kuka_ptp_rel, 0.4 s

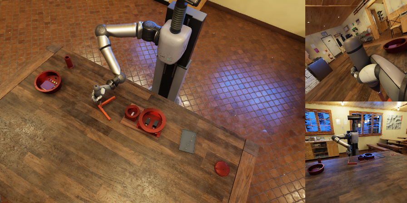R joints 94 60 53 119 -11 78 22, 567 -220 182, 93 31 -21, 31 -95 -1, 0, tips 14 41 100, 17 47 104, 4 46 104, -11 46 104. Torso joints 754. Base. Camera 977 258 1168, -50 -17 -85, -47 88 10

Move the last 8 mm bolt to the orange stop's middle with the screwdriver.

PTP_REL {A1 -0.38, A2 0.19, A3 -0.33, A4 0.25, A5 -0.63, A6 0.29, A7 0.41}
